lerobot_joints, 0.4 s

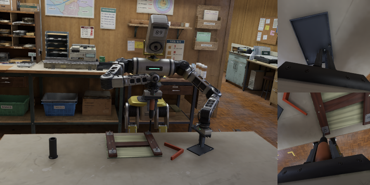R joints 79 25 -82 120 83 -97 95, 319 -40 954, -1 1 -100, 0 -100 -1, 34. L joints 47 43 -62 84 -120 83 -46, 468 263 775, 0 0 -100, -99 -16 0, 10. Torso joints 425. Base. Camera 1874 -374 1515, -95 15 -28, 14 99 6
{"right_j1.pos": 78.8, "right_j2.pos": 24.6, "right_j3.pos": -82.5, "right_j4.pos": 120.3, "right_j5.pos": 82.9, "right_j6.pos": -97.2, "right_j7.pos": 94.6, "right_grip.pos": 31, "left_j1.pos": 47.0, "left_j2.pos": 42.9, "left_j3.pos": -62.2, "left_j4.pos": 83.8, "left_j5.pos": -119.6, "left_j6.pos": 83.0, "left_j7.pos": -45.6, "left_grip.pos": 9, "t1.pos": 425.2, "forward.pos": 0.0, "left.pos": 0.0, "turn_left.pos": 0.0}

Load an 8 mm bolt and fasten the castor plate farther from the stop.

{"right_j1.pos": 78.8, "right_j2.pos": 24.4, "right_j3.pos": -82.5, "right_j4.pos": 120.2, "right_j5.pos": 82.9, "right_j6.pos": -97.3, "right_j7.pos": 94.8, "right_grip.pos": 22, "left_j1.pos": 46.8, "left_j2.pos": 42.9, "left_j3.pos": -62.3, "left_j4.pos": 83.4, "left_j5.pos": -119.6, "left_j6.pos": 82.6, "left_j7.pos": -45.8, "left_grip.pos": 9, "t1.pos": 425.0, "forward.pos": 0.1, "left.pos": 0.0, "turn_left.pos": 0.0}
